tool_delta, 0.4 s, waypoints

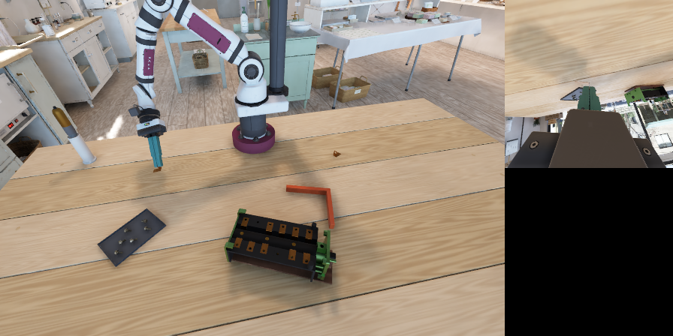R -327 469 567, 18 70 -69, 97 -24 1, 0. Camera 539, -3 66 75, 100 4 0

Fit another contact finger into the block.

R463517521485542548504
